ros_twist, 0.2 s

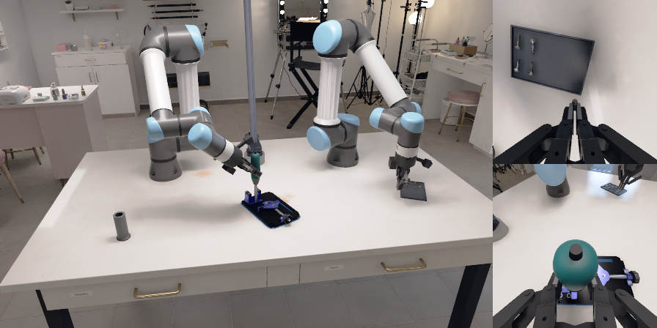R 401 -56 159, -31 67 -67, 91 42 0, 35. L 422 518 61, -15 7 -99, 96 -23 -16, 3. Camera 1625 -210 785, -89 9 -44, 12 99 -3

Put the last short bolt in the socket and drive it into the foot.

right_twist: {linear: {x: 0.000, y: 0.000, z: 0.000}, angular: {x: 0.00, y: 0.00, z: 0.00}}
right_gripper: {position: 0.025}
left_twist: {linear: {x: 0.049, y: -0.148, z: 0.014}, angular: {x: 0.33, y: 0.66, z: 0.92}}
left_gripper: {position: 0.000}
